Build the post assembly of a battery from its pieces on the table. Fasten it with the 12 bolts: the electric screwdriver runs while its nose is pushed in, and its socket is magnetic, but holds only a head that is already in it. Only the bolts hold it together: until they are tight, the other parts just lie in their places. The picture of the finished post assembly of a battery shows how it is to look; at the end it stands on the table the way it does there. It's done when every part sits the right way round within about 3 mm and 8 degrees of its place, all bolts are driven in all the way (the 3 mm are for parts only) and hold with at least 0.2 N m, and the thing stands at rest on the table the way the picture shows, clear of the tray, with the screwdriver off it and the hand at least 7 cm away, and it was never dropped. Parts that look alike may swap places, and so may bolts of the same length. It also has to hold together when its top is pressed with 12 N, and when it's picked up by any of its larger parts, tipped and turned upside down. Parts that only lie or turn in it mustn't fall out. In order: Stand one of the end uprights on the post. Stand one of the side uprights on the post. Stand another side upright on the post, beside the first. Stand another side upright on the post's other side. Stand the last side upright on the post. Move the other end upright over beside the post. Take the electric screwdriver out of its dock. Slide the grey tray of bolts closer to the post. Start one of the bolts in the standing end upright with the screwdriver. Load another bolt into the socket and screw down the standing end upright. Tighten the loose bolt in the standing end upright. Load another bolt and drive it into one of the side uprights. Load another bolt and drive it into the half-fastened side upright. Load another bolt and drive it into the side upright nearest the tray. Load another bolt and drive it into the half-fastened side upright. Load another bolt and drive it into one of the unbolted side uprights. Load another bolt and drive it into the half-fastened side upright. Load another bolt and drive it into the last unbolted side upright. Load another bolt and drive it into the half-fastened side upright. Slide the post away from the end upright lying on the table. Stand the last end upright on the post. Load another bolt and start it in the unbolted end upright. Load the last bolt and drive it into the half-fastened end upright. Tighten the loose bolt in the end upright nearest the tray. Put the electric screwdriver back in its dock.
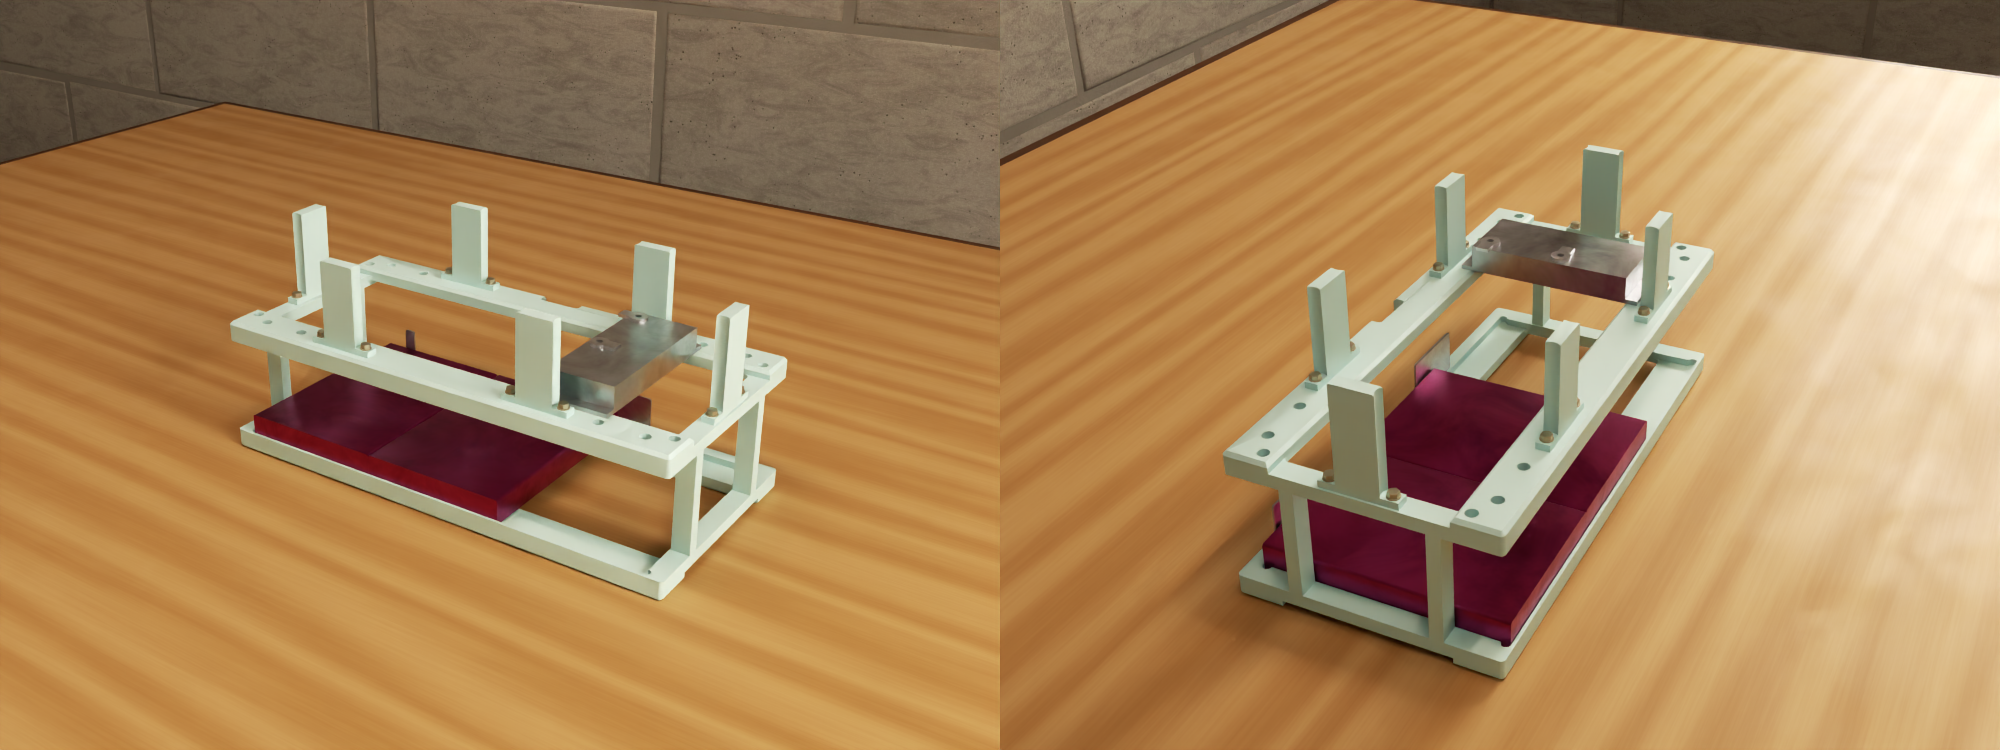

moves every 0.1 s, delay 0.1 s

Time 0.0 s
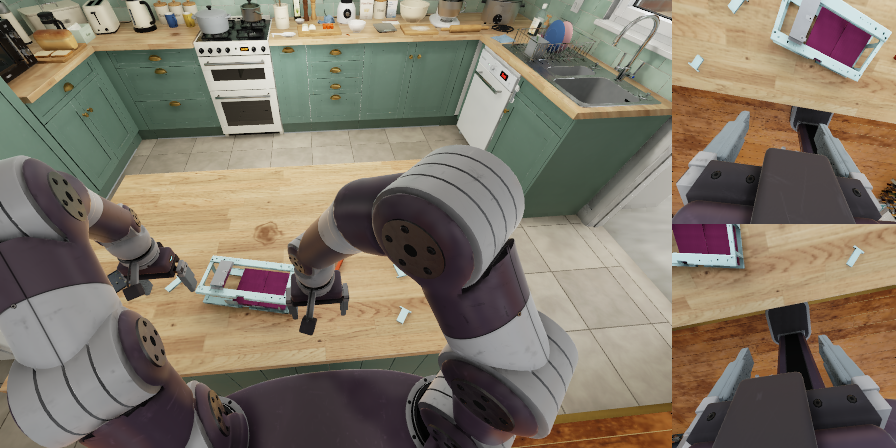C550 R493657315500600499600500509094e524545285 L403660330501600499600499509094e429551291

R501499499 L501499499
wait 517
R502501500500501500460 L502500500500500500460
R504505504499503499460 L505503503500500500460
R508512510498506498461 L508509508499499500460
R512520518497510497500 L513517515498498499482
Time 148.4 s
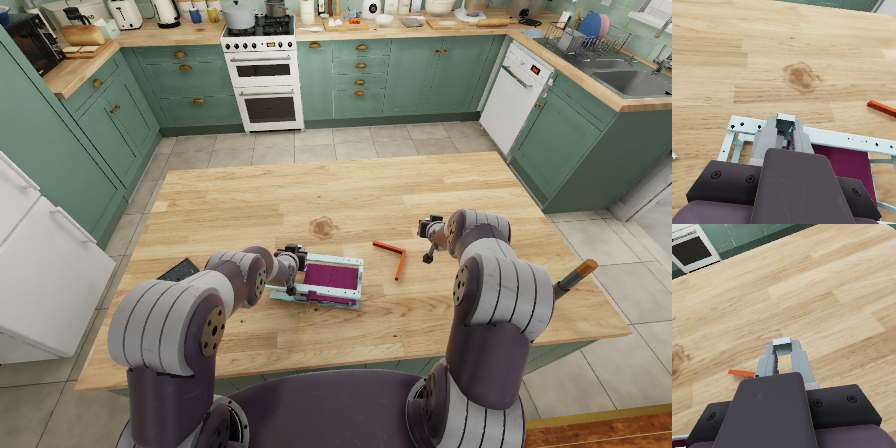C550 R581696411509564576599501488022e564604325 L469706390509564576599500488024e459611308

hold
hold
L499497496
L498494492
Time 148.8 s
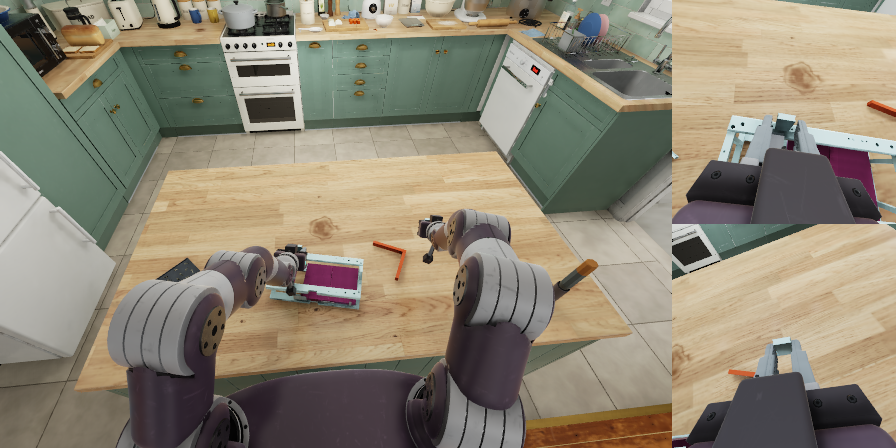C550 R581696411509564576599501488022e564604325 L469706390509564576599500488033e459611308

L497486486500499499511
L495476480e498473490
L489475482498491495500
L480485488494478488500
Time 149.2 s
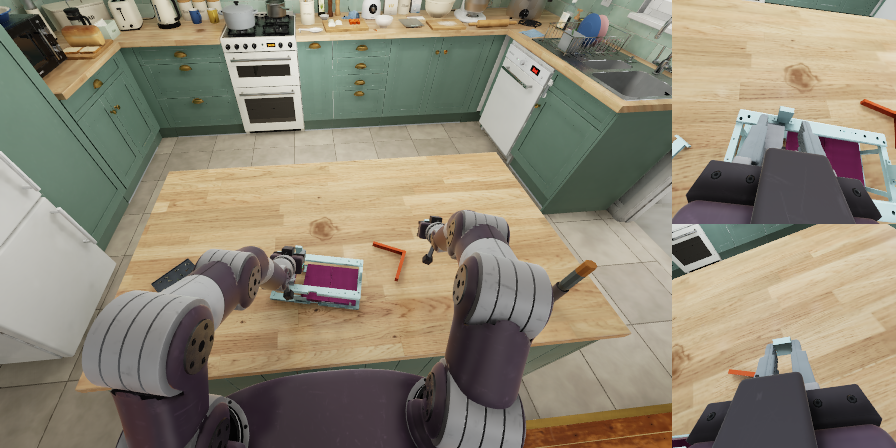C550 R581698411509564576599501488022e564606326 L467701383508564576600499490044e458606304

L473495491491470483500
L471496492491467481500
L470496492493465481500
L468495491494464481500
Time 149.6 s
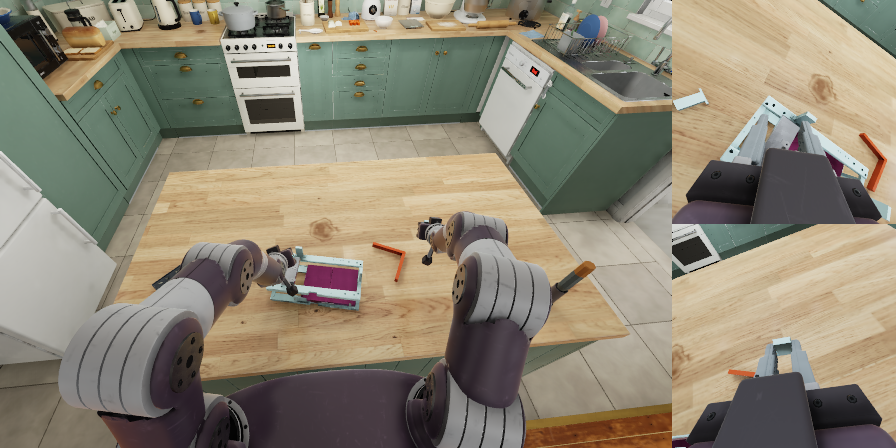C550 R581698411509564576599501488022e564606326 L457698380493572569590475535044e457598303

L468495490495463481500
L467495490497463482500
L467495490499462482500
L466494490500461482500
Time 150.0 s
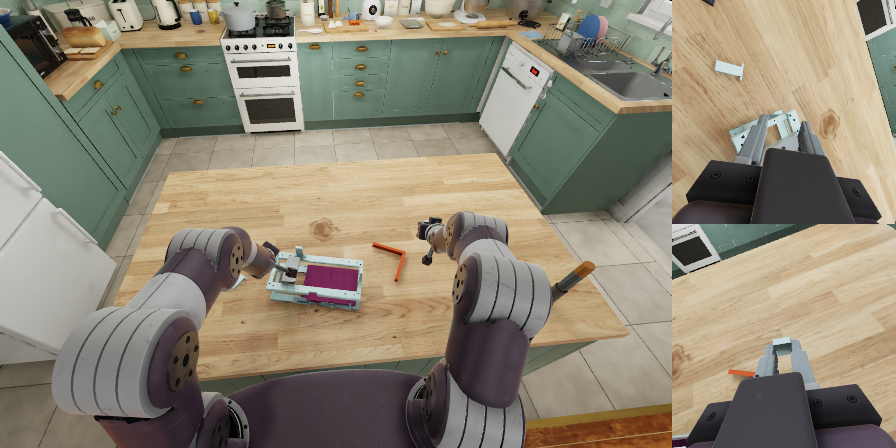C550 R581698411509564576599501488022e564606326 L442696375479580556542456579044e453591306

L465494490501461483500
L464495489503461484500
L464496486504460485500
L465498483504459487500
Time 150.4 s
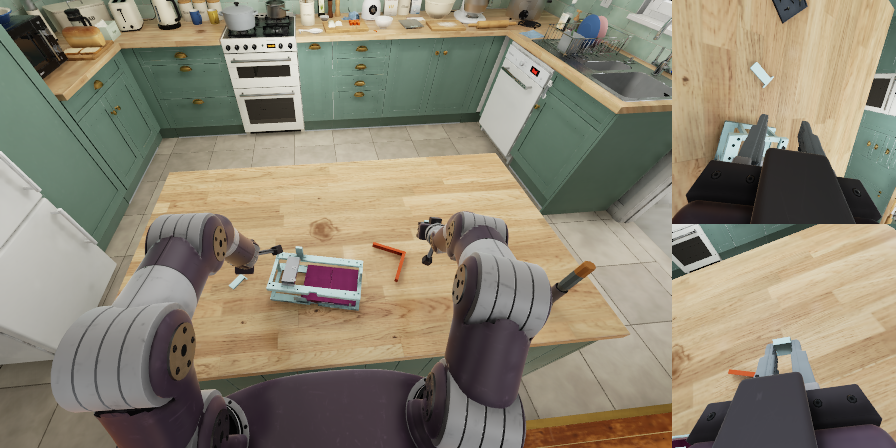C550 R581698411509564576599501488022e564606326 L429694372472584546488450586044e449587308

L465499480504459488500
L465500479505459489500
L466501479506459490500
L467500479507459491500
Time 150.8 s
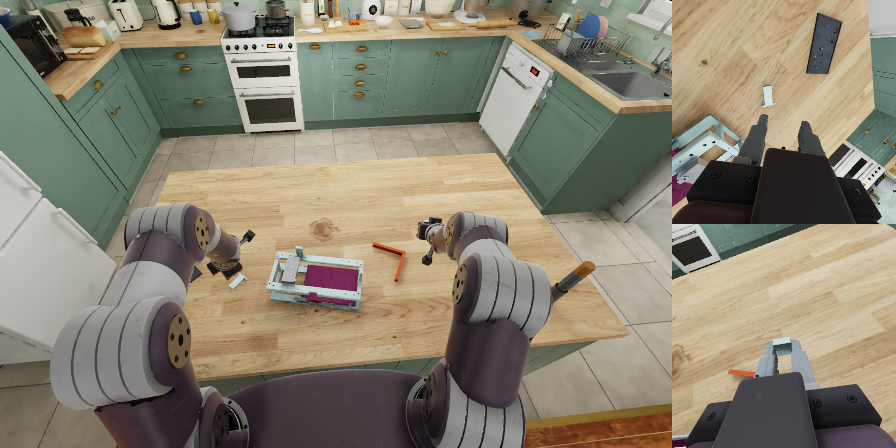C550 R581698411509564576599501488022e564606326 L414694364464588532434452558044e443584310

L467499479508458493500
L466499478509458495500
L466499479509459497500
L467499479510459499500e489509495
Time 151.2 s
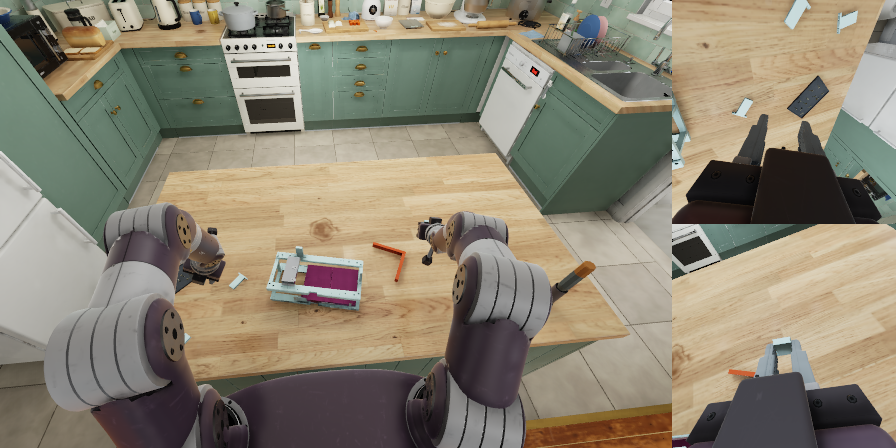C550 R581698411509564576599500488022e564606326 L400694356457589518410457501044e436584309

L468500479510459501500
L469500479510459501500
L474504481510460502500
L481516481509461504500
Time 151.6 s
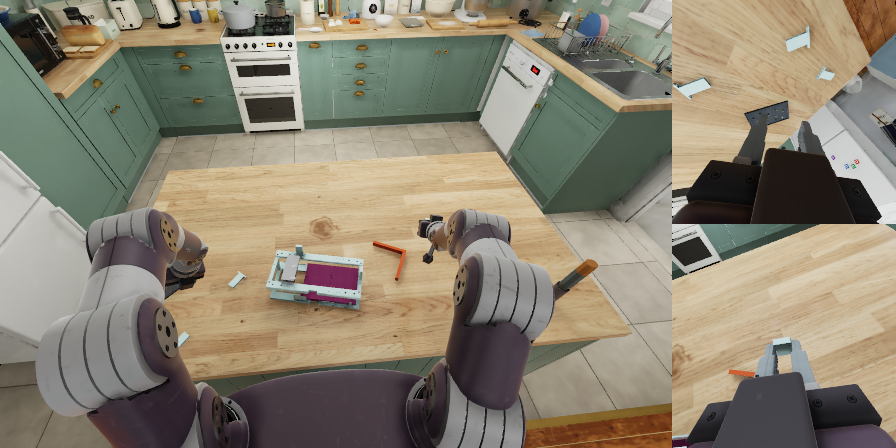C550 R581696411509564576599500488022e564604326 L386692347451587503428462442044e431585307

L487524482508461505500
L492529482507461506500
L495531482507461508500
L496530482507462509500
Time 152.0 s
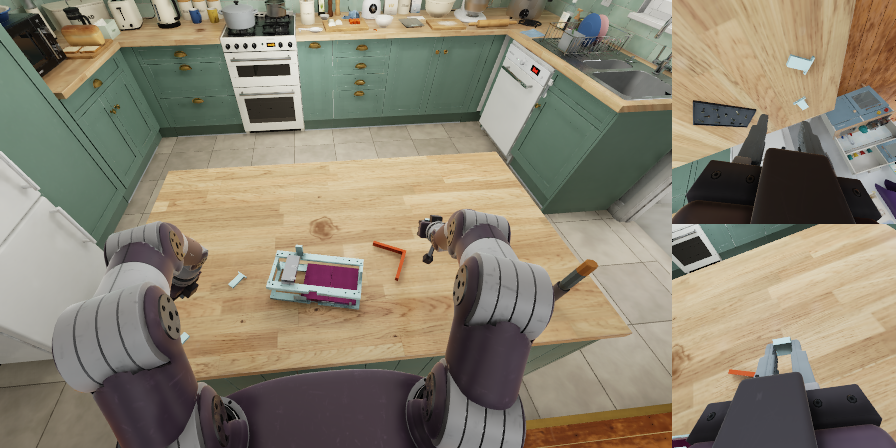C550 R581696411509564576599500488022e564604326 L381703339449584483476467409044e428597310

L497529483507462510500
L497529484507463511500
L498528484508463511500
L498526484508463512500
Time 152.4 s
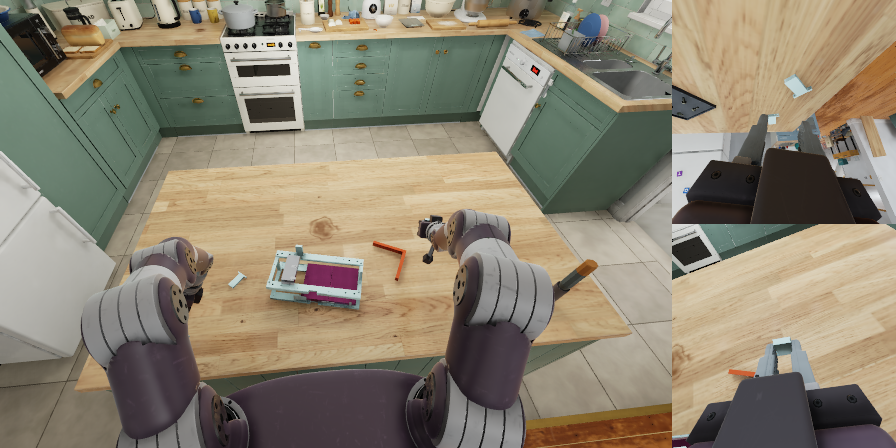C550 R581696411509564576599500488022e564604325 L379718331454579460541480411044e425618315

L499525485507464512500
L499523487507467511500
L499518490506474509500
L500511493504483506500
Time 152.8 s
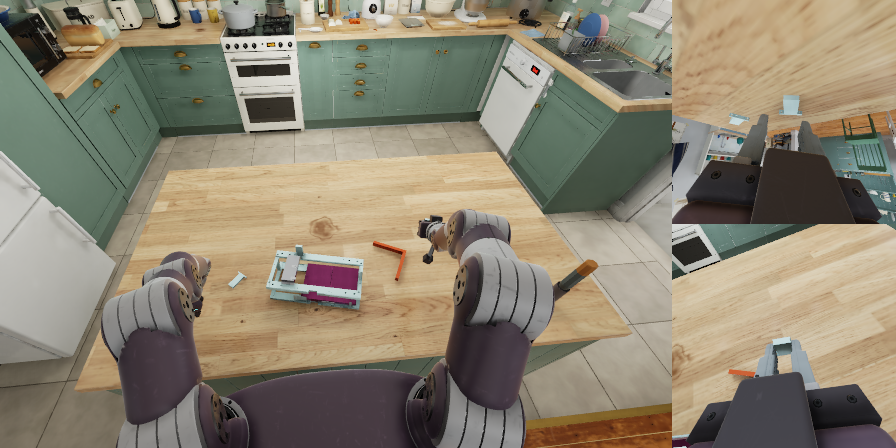C550 R581696411509564576599500488022e565604325 L379727327463577448578495438044e422630315

L500505495502491503500
hold
hold
L500499500
L500499500500500500500
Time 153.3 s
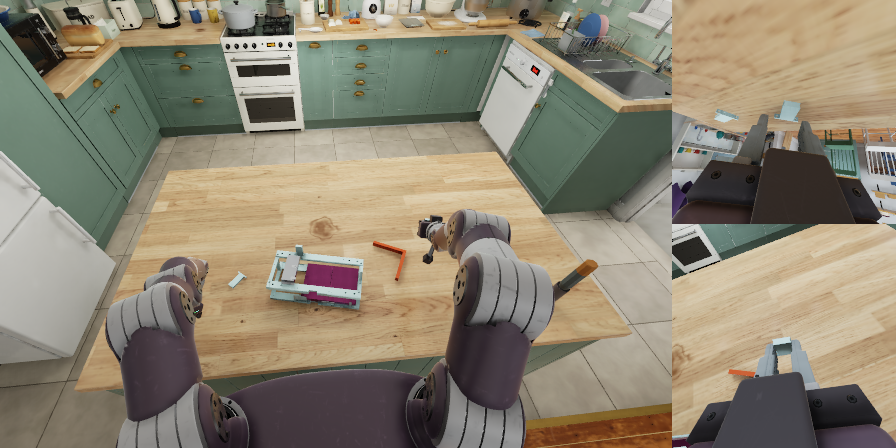C550 R581696411509564576599500488022e564604325 L379729325467577446585500448044e421635314

hold
L501499499
hold
hold
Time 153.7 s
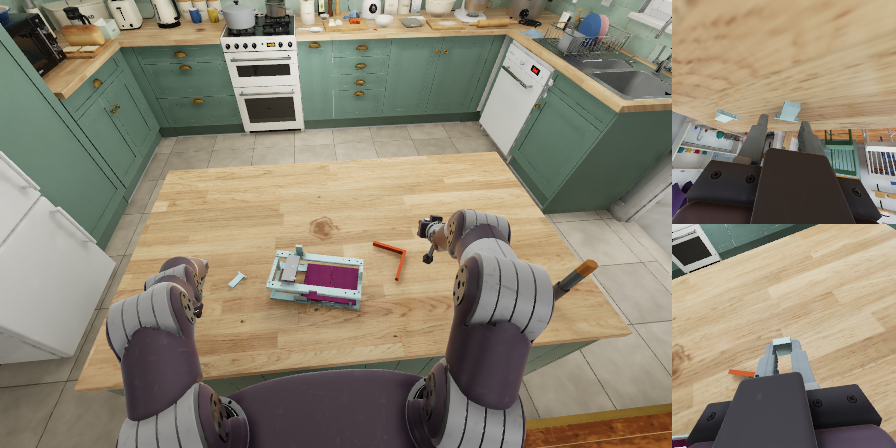C550 R581696411509564576599500488022e565604325 L379729325467577446585500448044e421635314

hold
hold
hold
hold
L500499499
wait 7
L500500499500500500497
L501501497500500500497
L502501496500500500497
L502502496
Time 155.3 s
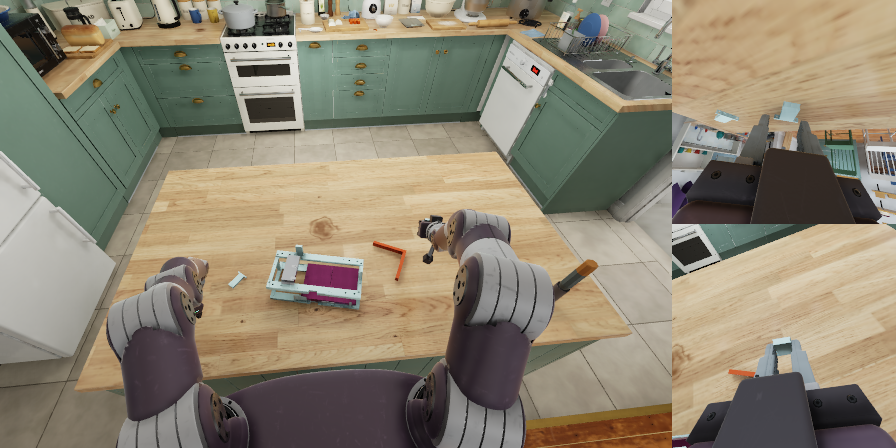C550 R581696411509564576599500488022e565604325 L379730325467577446585500448041e421635314

L501503497501500500497
L501504498
L501503498
L501503498
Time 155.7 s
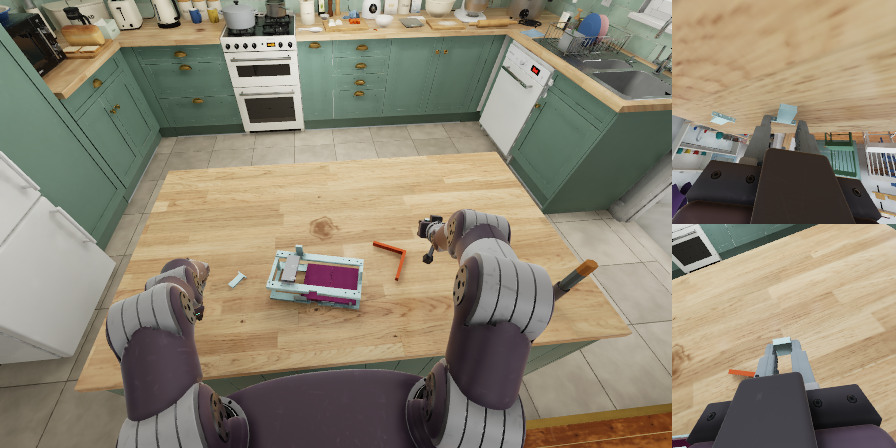C550 R581696411509564576599500488022e564604325 L380731324467577446585500448036e421636314

L500503499
L500503499
L500503499
L501502499
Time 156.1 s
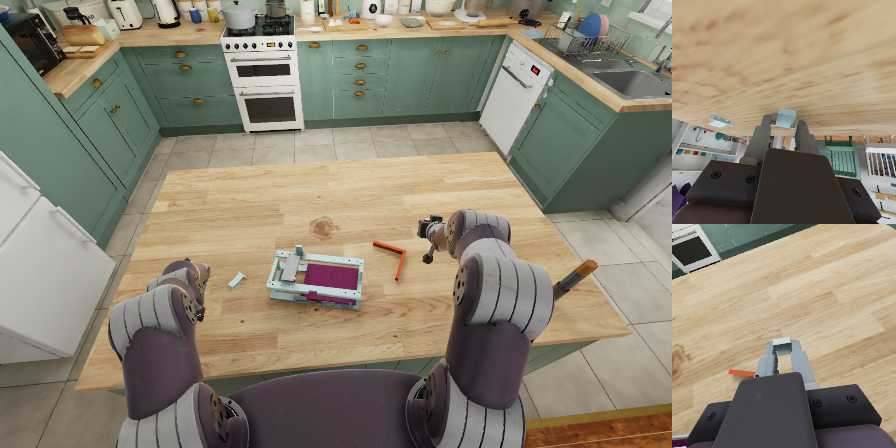C550 R581696411509564576599500488022e564604325 L380733324467577446585500448036e421638314

L501502499
hold
L500500499
L500500499
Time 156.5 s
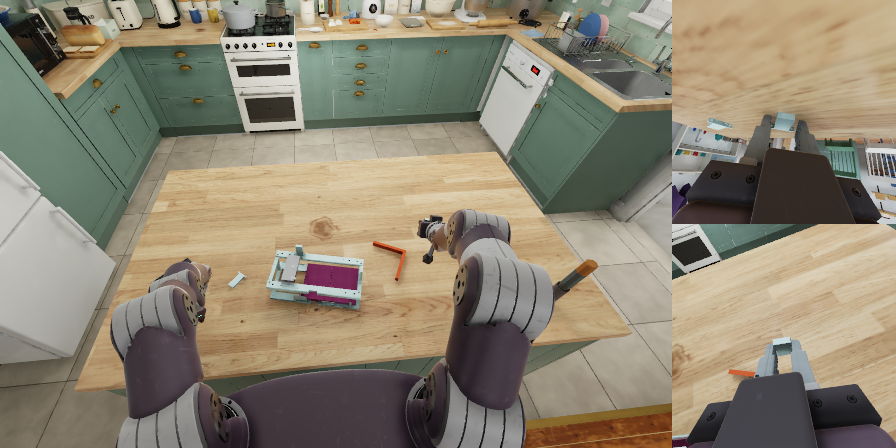C550 R581696411509564576599500488022e564604325 L380734324467577446585500448036e421639314

L500501499
hold
L500499499
hold
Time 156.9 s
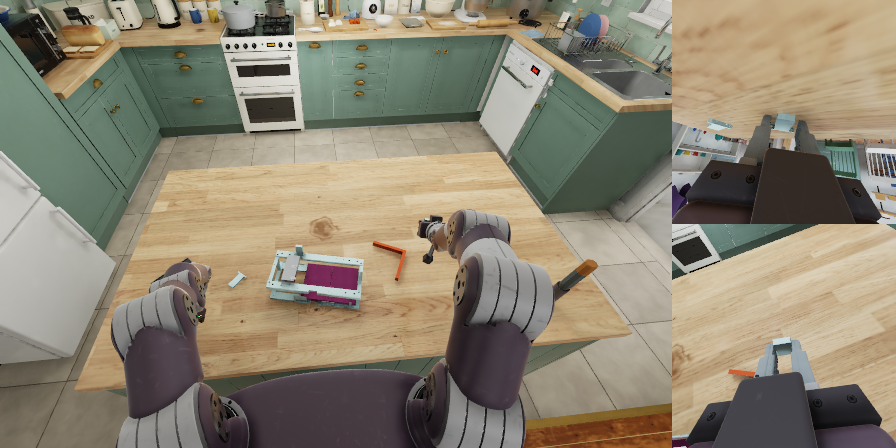C550 R581696411509564576599500488022e564604326 L380734324467577446585500448036e421639314

hold
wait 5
L500499500500500500497
L500499500500500500497
L500499499500500501497
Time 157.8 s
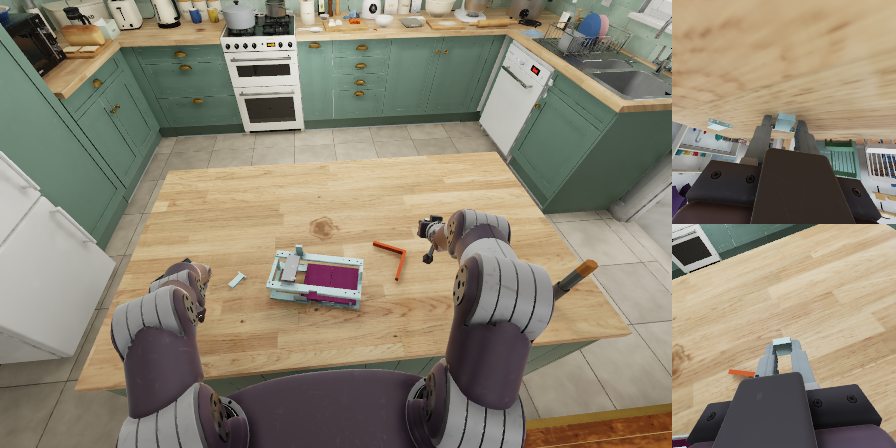C550 R581696411509564576599500488022e564604325 L380734324467577446585500448033e421639314

L500499498500500501497
L501499499500500500497
L500499499500500500497
L500499499500500500497
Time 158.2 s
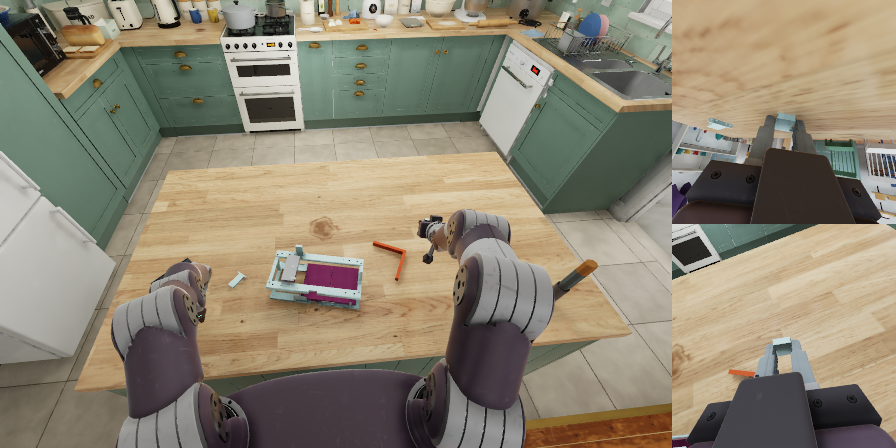C550 R581696411509564576599500488022e564604325 L380734324466577446585500448027e421639314

L500499499500500500497
L501499499500500500497
L501499499500500500497
L500499499500500500497
